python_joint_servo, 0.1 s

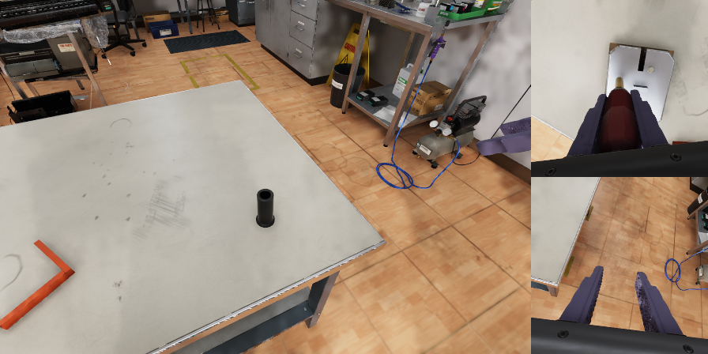R joints 35 71 -7 117 76 -82 -8, 514 -367 1048, 64 17 -74, 52 -81 26, 46. L joints 20 115 -55 72 -55 70 32, 226 726 918, 0 0 -100, 95 -30 0, 32. Torso joints 330. Base. Camera 152 2 1302, 71 3 -70, 4 -100 0
right.servo_j([0.603, 1.246, -0.128, 2.043, 1.326, -1.429, -0.134])
right.gripper.move(0.046)
left.servo_j([0.353, 2.010, -0.954, 1.256, -0.967, 1.221, 0.554])
left.gripper.move(0.032)
torso.move(0.330)
base.move(0.000, 0.000, 0.000)

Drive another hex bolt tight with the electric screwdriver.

right.servo_j([0.609, 1.243, -0.132, 2.041, 1.325, -1.432, -0.134])
left.servo_j([0.350, 2.000, -0.956, 1.254, -0.968, 1.218, 0.554])
left.gripper.move(0.000)
